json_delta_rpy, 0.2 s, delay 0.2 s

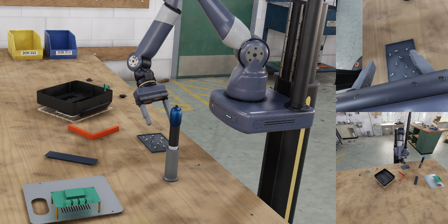R 403 6 88, -14 66 -74, 99 12 -8, 76. Base. Camera 1024 1420 664, -39 -86 -33, -92 39 8

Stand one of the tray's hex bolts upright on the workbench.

{"arm": {"position": {"x": -1.8, "y": 0.1, "z": -10.8}, "rotation": {"roll": 7.3, "pitch": -1.1, "yaw": -0.9}, "grip": 0.55}}
